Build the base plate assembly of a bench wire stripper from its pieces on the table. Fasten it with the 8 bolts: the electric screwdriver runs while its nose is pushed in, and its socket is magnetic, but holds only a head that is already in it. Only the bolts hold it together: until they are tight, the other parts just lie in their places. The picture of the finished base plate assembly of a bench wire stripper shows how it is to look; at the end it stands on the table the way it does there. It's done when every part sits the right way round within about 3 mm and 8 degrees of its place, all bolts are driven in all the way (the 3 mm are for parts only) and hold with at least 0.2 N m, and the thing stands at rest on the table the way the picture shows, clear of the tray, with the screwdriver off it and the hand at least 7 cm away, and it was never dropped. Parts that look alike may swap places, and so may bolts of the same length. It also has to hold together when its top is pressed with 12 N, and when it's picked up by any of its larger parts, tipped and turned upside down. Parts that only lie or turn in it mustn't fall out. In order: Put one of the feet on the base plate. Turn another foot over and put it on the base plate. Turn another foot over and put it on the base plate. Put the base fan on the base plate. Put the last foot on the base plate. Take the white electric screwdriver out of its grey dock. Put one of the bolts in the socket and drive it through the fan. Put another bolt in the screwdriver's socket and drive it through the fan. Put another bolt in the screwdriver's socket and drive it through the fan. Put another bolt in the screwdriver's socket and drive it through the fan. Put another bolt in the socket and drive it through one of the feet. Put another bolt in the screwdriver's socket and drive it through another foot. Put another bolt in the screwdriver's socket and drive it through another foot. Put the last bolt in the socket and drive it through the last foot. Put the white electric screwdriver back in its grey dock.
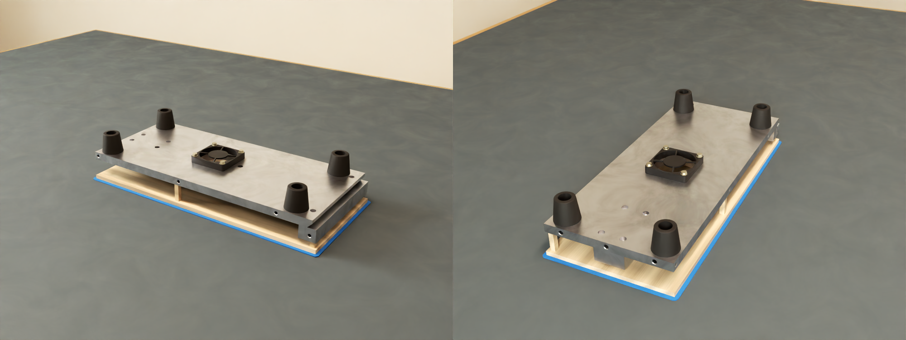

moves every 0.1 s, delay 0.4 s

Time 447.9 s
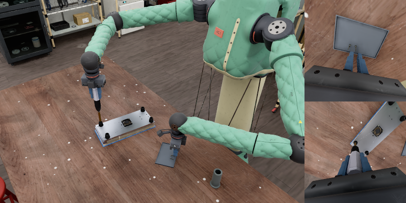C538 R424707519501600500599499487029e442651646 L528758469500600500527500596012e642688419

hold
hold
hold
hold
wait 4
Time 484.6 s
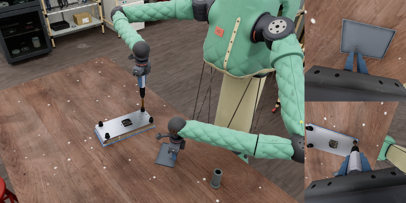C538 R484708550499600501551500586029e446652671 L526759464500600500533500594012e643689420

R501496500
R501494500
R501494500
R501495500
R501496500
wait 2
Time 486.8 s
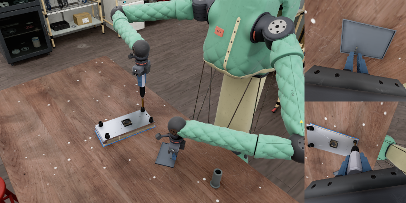C538 R483706550499600501551500586029e446651671 L525759464500600500533500594012e643689420

R501500500
hold
hold
hold
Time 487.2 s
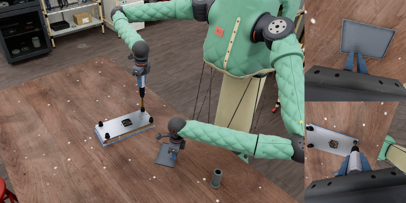C538 R483708550499600501551500586029e446652671 L525759464500600500533500594012e643689420

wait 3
R502498501
R502497500
R501495500
R501493501
R501494501
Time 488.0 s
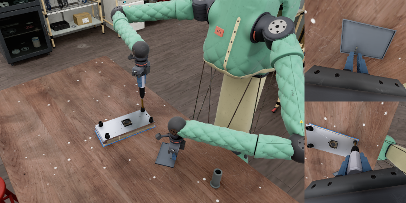C538 R483708550499600501551500586029e446652671 L526759464500600500533500594012e643689420

R501495501
hold
hold
hold
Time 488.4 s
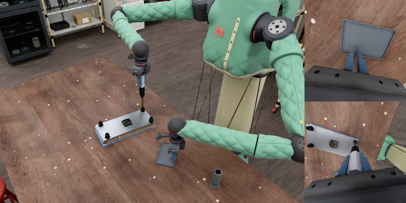C538 R483707550499600501551500586029e446651671 L525759464500600500533500594012e643689420

hold
hold
hold
hold
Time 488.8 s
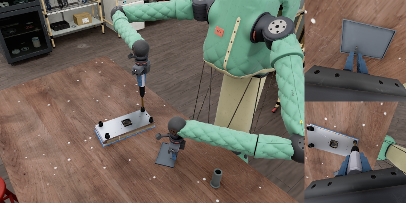C538 R483706550499600501551500586029e446651671 L526759464500600500533500594012e643689420

hold
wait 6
R502498500
R502500500
R501501500
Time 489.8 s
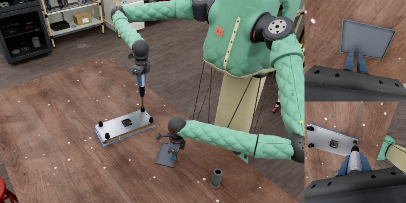C538 R483706550499600501551500586029e446651671 L525759464500600500533500594012e643689420

R501502500
R501501500
hold
R501498501
hold
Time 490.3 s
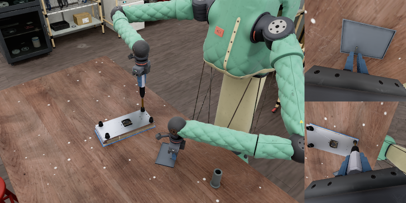C538 R483707550499600501551500586029e446652671 L526759464500600500533500594012e643689420

hold
hold
hold
hold
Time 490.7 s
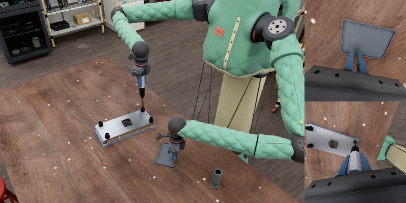C538 R483708550499600501551500586029e446652671 L525759464500600500533500594012e643689420

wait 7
R501498500
R501499500
R502500500
R502500500
hold
R501499499
R502500499
hold
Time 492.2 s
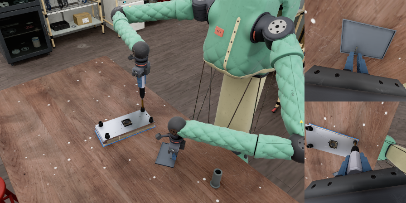C538 R483709550499600501551500586029e446652671 L525759464500600500533500594012e643689420

R501499500
hold
R500499501
R501499501
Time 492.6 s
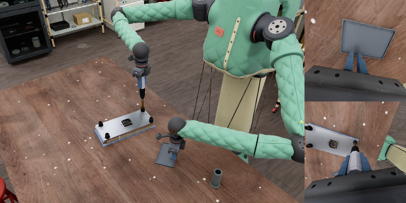C538 R483709550499600501551500586029e446653670 L526759464500600500533500594012e643689420

R501499501
R501499500
R501499500
R501498500
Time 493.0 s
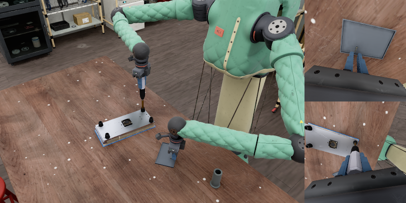C538 R483710550499600501551500586029e446653671 L525759464500600500533500594012e643689420

R501498501
hold
hold
hold
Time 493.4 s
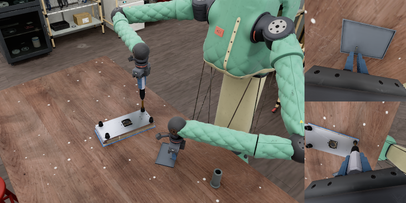C538 R483710550499600501551500586029e446653671 L526759464500600500533500594012e643689420

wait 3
R500498500
R500499499
R502499499500500500500
hold
R503499501
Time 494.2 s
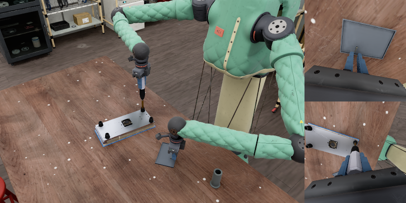C538 R483710550499600501551500586029e447653671 L526759464500600500533500594012e643689420

hold
R502499502
R501499502
R499499502
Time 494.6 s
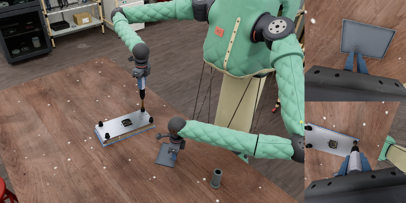C538 R483710550499600501551499586029e446653670 L526759464500600500533500594012e643689420

R499499500
R499499498
R501498497
R503498497
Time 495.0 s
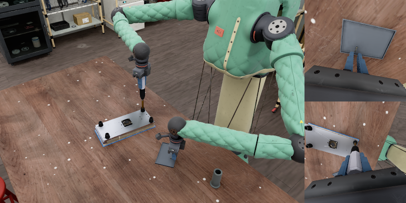C538 R483710550499600500551500586029e447653671 L526759464500600500533500594012e643689420

R504498499
R505498502
R504498503
R502498504
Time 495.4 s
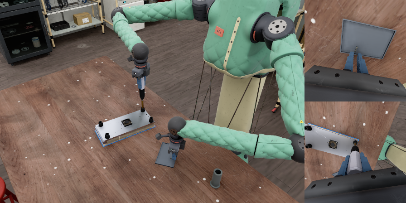C538 R483710550500600501551499586029e446653670 L526759464500600500533500594012e643689420

R499498503
R499498500
R500498498
hold
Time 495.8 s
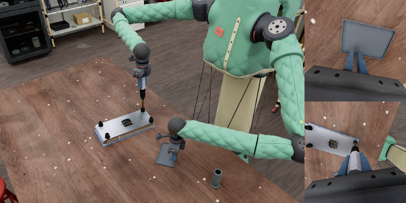C538 R484710550498600501550500586029e446653670 L525759464500600500533500594012e643689420

hold
hold
hold
hold
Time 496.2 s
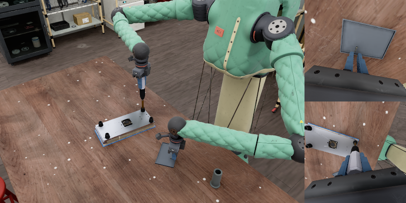C538 R483710550499600501551500586029e447653671 L526759464500600500533500594012e643689420

R501498500
R501500500
R501501500
R501502500
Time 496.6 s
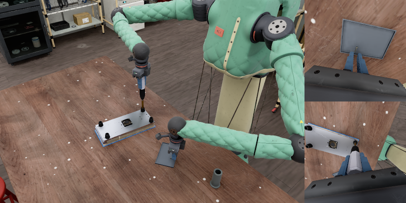C538 R483710550499600501551500586029e446653671 L526759464500600500533500594012e643689420

R501502500
hold
hold
R501502501
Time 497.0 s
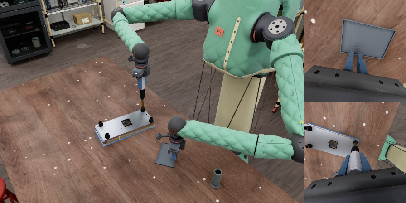C538 R483710550499600501551500586029e446653670 L526759464500600500533500594012e643689420

hold
hold
hold
R502502500
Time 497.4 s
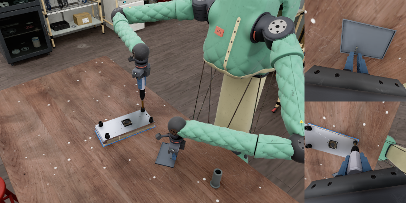C538 R483711550499600501551499586029e446654670 L526759464500600500533500594012e643689420

hold
hold
hold
hold
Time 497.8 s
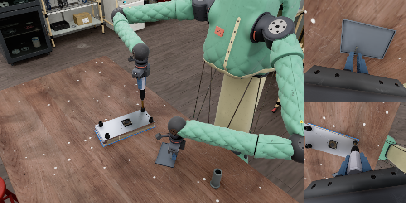C538 R483711550499600501551499586029e447654671 L526759464500600500533500594012e643689420

hold
hold
hold
Re507531500
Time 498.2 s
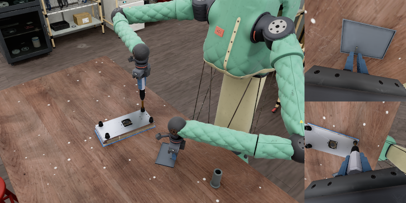C538 R483711550499600501551499586029e446654670 L526759464500600500533500594012e643689420

hold
R501503501
hold
hold
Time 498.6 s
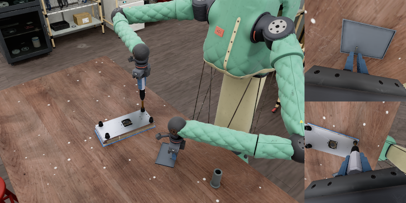C538 R483711550499600501551499586029e447654670 L526759464500600500533500594012e643689420

hold
R501502500
hold
hold
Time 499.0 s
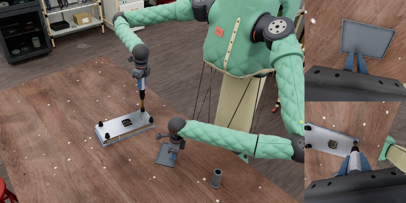C538 R483711550499600501550499586029e448661671 L526759464500600500533500594012e643689420

R502502501
hold
hold
hold
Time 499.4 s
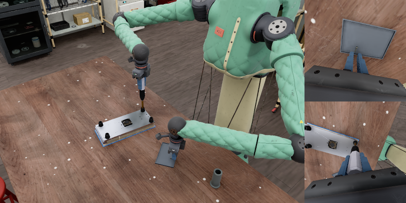C538 R483711550499600501551499586029e448661671 L526759464500600500533500594012e643689420

R501502500
hold
hold
hold
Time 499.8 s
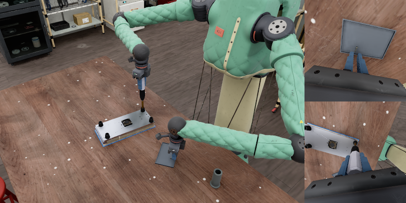C538 R483712550499600501550500586029e448661671 L526759464500600500533500594012e643689420

hold
R501502501 L501499500500500500504
L500500501
L499501501
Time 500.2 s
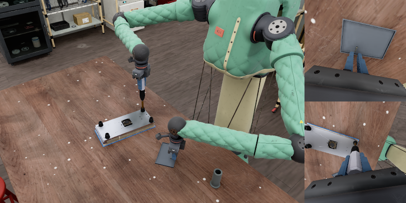C538 R483712550499600501551499586029e448661671 L526759464500600500533500594012e643689420

R502502500 L498503501499500500497
L497506501499501500500
L497507501
L498507500
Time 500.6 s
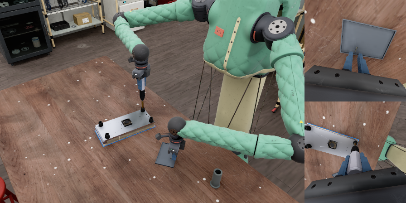C538 R483712550499600501551499586029e448661671 L525760464500600500533500594016e643689420

R501502501 L500505500
L501503501
L501501501500500500500
hold
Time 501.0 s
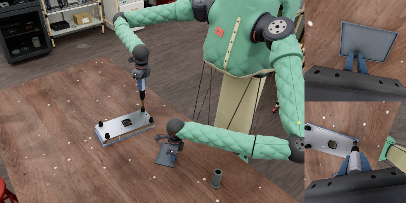C538 R483712550499600501551499586029e448661671 L524763464500600500534500594013e641690420

hold
R501502500
hold
L501499501500500500487
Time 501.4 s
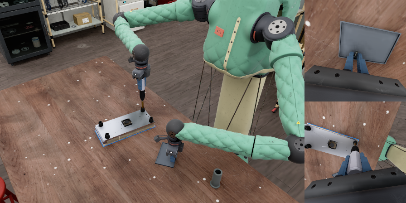C538 R483712550499600501550500586029e448661671 L524764464500600500534500594013e641691421

R502502501
hold
hold
R501502500
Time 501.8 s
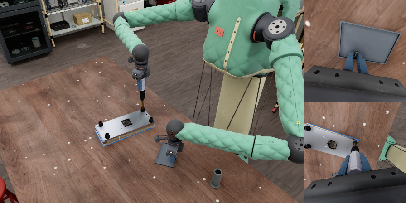C538 R483712550499600501551499586029e448661671 L524764464500600500534500594013e641691421

hold
hold
hold
hold
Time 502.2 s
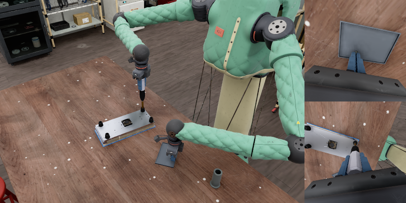C538 R483712550499600501550500586029e448661671 L524764464500600500534500594002e641691421

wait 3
L500496500
L499491500501501501500
L497484503502501503500
L493479507505502507500
